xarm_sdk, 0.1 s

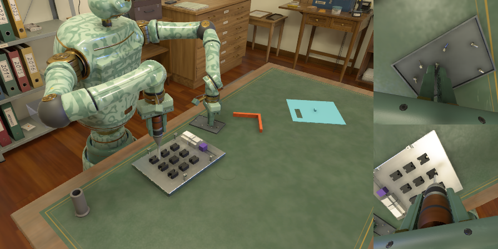R 474 -237 202, 1 0 -100, -57 -82 0, 38. L 520 141 18, -1 -1 -100, -67 75 0, 7. Base. Camera 930 -903 775, -38 73 -57, 89 45 -1
right.set_servo_cartesian([474.2, -237.0, 201.6, -179.8, -0.4, -35.0])
right.set_gripper_position(291)
left.set_servo_cartesian([519.7, 140.6, 18.4, -179.9, -0.5, -138.3])
left.set_gripper_position(52)
base.move(0.0, 0.0, 0.0)

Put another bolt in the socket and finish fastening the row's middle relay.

right.set_servo_cartesian([474.1, -237.0, 202.7, -179.8, -0.4, -35.0])
right.set_gripper_position(214)
left.set_servo_cartesian([519.7, 140.2, 14.3, -179.8, -0.5, -138.3])
left.set_gripper_position(64)
